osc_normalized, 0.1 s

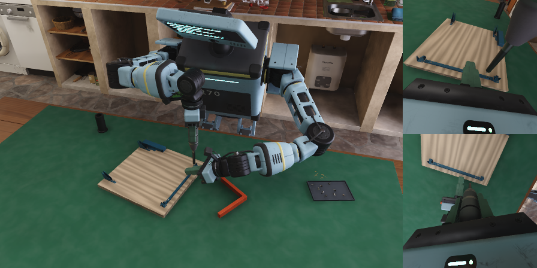R 481 -18 218, 0 -1 -100, -96 -29 0, 35. L 515 -26 71, -9 -89 -45, -99 13 -4, 0. Base. Camera 1317 261 889, -76 -23 -60, -27 96 -1

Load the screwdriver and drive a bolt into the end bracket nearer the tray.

[-0.052, -0.025, -0.046, 0.000, -0.002, -0.053, 0.54, 0.017, -0.107, -0.022, 0.123, -0.032, -0.114, 1.00, 0.000, 0.000, 0.000]
